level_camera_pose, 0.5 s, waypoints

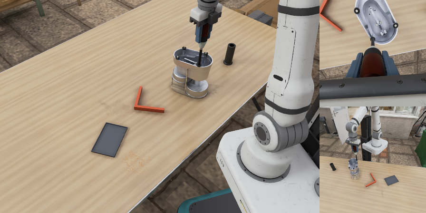R 167 598 900, 1 100 1, 79 -1 61, 37. Base. Camera 1679, 1 74 67, 100 -1 0
R542650475501600501579499561037 B500500500

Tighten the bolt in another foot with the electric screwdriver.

R542650475501600501579499561000
